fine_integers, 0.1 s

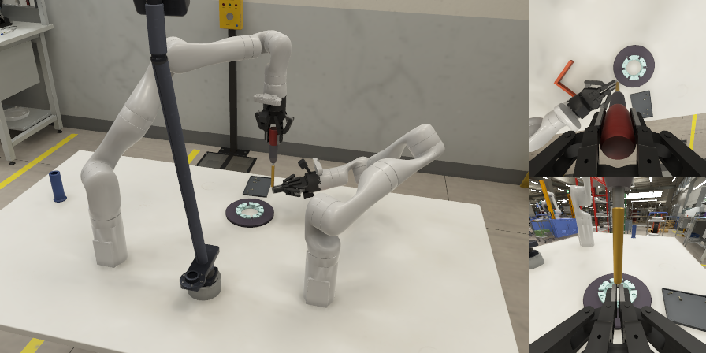R 452 -122 101, -33 92 -19, 94 34 0, 1. L 443 -99 309, 0 0 -100, 17 98 0, 34. Camera -1001 -411 991, 85 20 -49, 24 -97 2
45242,-12207,10084,-10616,-15122,-8760,147,44328,-9878,30943,-2728,-31283,30,3426

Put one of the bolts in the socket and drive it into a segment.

45237,-12204,10073,-10609,-15123,-8763,1647,44323,-9878,31039,-2731,-31291,38,2426
